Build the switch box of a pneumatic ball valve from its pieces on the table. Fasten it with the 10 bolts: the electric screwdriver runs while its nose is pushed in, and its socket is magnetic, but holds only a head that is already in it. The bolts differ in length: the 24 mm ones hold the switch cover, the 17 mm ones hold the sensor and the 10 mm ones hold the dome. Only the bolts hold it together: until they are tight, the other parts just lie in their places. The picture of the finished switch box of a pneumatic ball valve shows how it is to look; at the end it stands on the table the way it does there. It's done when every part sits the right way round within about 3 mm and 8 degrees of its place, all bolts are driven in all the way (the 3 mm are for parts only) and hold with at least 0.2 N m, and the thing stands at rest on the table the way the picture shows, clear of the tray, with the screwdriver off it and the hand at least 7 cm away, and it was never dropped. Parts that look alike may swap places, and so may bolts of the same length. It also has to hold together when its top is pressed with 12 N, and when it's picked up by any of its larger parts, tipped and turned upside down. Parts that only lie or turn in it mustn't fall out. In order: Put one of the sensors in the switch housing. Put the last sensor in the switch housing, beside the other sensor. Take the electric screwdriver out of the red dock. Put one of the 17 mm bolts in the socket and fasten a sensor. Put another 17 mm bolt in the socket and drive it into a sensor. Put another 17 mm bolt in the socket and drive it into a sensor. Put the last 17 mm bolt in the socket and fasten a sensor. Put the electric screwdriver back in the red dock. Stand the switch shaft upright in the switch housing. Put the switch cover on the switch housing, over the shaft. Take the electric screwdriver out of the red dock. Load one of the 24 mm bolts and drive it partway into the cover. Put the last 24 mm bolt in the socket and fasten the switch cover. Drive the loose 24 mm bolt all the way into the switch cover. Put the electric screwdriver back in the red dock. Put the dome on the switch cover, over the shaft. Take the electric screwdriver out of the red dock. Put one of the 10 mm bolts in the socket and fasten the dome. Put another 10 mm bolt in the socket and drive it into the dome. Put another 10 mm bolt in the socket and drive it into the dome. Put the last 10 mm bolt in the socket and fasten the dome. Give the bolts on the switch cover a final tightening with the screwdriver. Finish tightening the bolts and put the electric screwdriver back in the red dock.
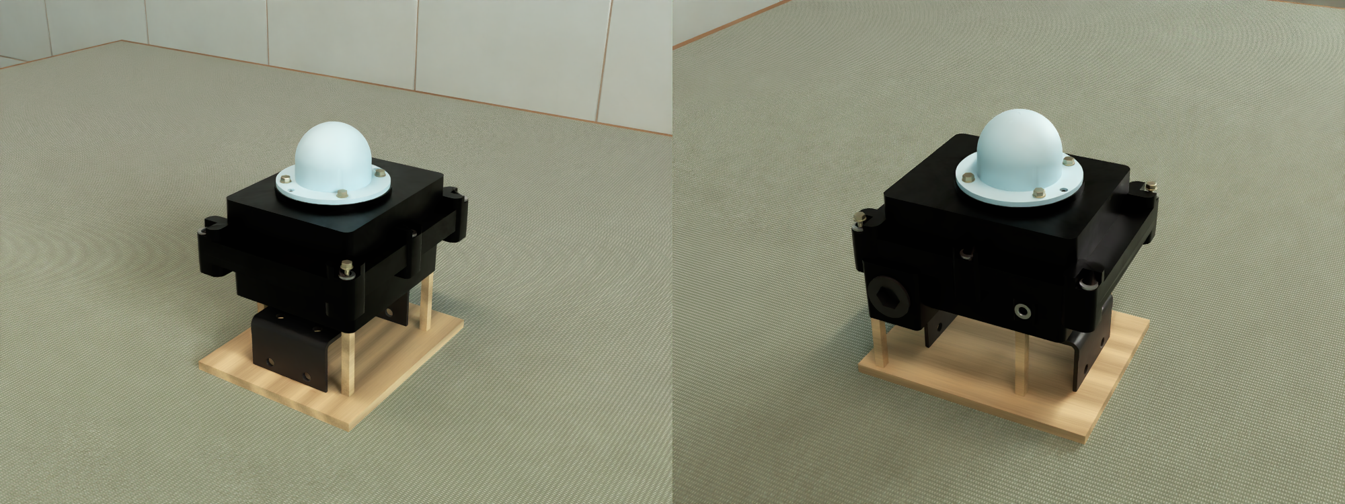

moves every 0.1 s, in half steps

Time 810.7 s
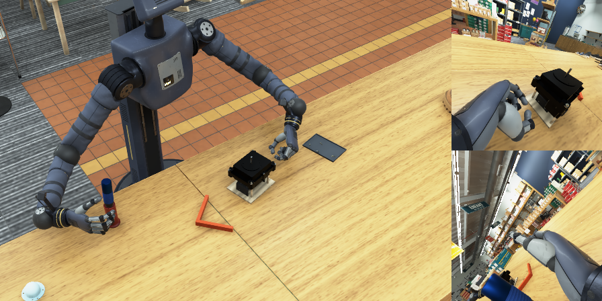C542 R402812534586490550549487414023t573556607i524596622m505591618r487563599l471561588e349826609 L540836617429561465455500590004t518467607i518439608m506457574r490460566l479461560e535821730

Rt448435517m501513507r503477470l508477475
Rt459463502i500501501m500509504l507488482
Rt483485497m500503501r500498493l504498491
Rt488485496r500499495l502500495
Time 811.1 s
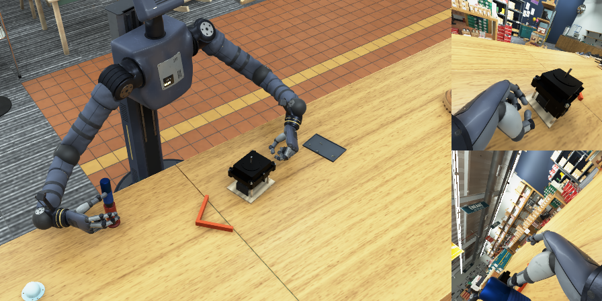C542 R402811533586490550549487414092t524499626i524606624m506606626r490541570l477539563e349826609 L540836617429561465455500590004t518467607i518439608m506457574r490460566l479461560e535821730

Rt488484495l501500496
Rt487483494
Rt486483493
Rt487483493
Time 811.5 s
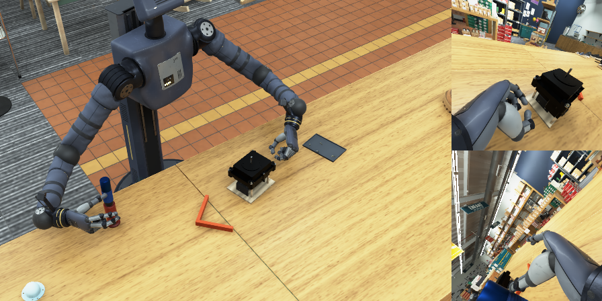C542 R402811533586490550549487414096t517493624i524605624m506606625r490540566l478539560e349826609 L540836617429561465455500590004t518467607i518439608m506457574r490460566l479461560e535821730

Rt489484493
hold
R504502498497500504500t500508501i500493501m500493500
R509504487497502508500t503517502i500488501m500488500
